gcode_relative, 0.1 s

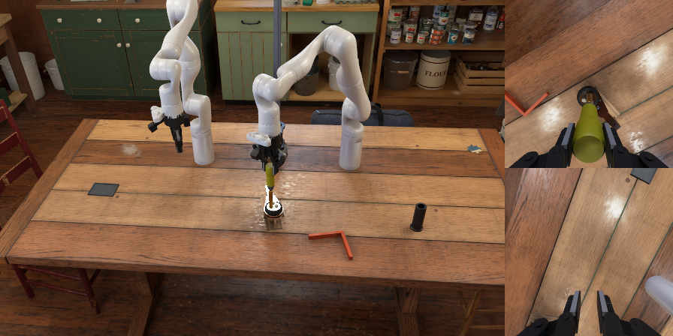R 370 -340 1051, 0 1 -100, -92 -38 0, 20. L 468 12 1040, 1 0 -100, -50 -87 -1, 34. Camera 1814 136 2060, -79 -11 -60, -11 99 -4

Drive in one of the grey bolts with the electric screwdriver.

T2 G91 G1 X0.0 Y0.0 Z0.0 A0.0 B0.0 C0.0 S19.9
